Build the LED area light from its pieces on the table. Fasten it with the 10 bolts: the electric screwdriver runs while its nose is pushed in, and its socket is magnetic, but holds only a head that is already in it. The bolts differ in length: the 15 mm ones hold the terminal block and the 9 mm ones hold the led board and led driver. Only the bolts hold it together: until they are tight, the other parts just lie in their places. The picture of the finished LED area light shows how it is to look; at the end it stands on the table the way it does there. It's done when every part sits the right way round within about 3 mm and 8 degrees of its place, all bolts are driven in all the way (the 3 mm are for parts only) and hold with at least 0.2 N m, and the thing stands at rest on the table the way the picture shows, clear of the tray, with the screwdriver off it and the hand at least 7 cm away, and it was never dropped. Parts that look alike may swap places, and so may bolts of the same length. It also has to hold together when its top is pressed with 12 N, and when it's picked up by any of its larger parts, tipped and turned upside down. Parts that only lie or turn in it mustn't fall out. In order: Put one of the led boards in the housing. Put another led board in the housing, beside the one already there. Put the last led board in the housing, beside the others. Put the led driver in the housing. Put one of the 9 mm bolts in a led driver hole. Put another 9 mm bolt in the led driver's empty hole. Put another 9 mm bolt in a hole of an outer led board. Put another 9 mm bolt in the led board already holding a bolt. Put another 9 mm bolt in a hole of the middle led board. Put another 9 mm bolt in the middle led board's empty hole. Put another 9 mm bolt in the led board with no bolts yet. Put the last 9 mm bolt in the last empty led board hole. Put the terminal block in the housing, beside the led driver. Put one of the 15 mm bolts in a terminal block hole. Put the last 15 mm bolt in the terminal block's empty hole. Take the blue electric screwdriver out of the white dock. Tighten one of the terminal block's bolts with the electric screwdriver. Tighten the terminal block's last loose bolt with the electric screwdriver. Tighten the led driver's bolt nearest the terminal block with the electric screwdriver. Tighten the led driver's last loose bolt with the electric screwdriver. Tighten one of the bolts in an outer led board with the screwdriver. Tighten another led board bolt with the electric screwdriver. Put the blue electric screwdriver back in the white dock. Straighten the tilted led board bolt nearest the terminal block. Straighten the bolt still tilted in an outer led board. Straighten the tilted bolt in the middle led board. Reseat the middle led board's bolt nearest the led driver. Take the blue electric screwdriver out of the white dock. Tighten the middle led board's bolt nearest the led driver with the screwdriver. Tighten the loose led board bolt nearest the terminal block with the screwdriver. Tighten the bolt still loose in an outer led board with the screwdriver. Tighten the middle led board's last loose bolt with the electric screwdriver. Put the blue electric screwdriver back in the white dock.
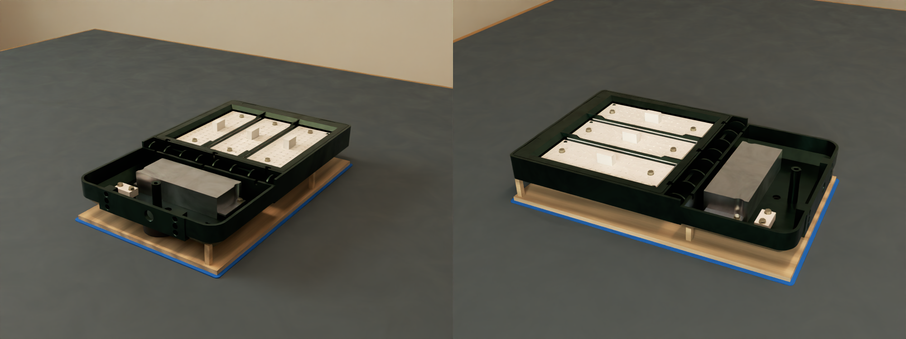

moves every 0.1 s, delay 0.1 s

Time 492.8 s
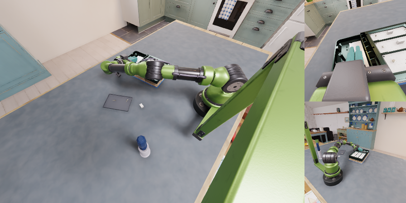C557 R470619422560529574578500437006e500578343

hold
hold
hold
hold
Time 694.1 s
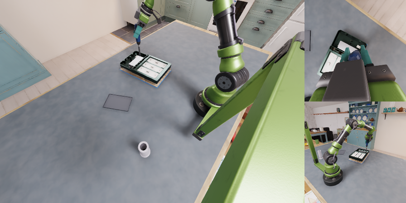C557 R472587436449586498494498600034e550522377

hold
hold
hold
hold
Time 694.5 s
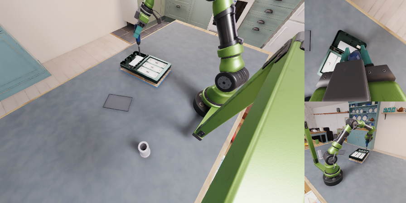C557 R472587436449586498494498600034e550522377

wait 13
R500500500
R500501500
R500502500
R500502500
R500502500
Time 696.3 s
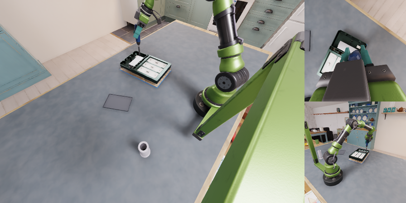C557 R472587436449586499494498600034e550522377

R499503501
hold
R499504500
R500504499
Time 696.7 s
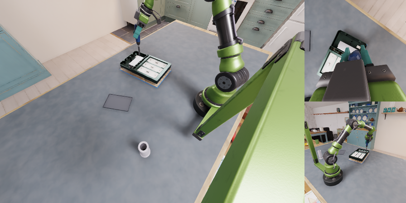C557 R472588436449586498494499600034e549523378

hold
R501503499
hold
R501504500
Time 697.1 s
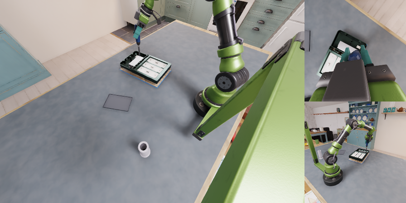C557 R472588436449586499494498600034e550522378

hold
R500504501
hold
R500504500
R500504499
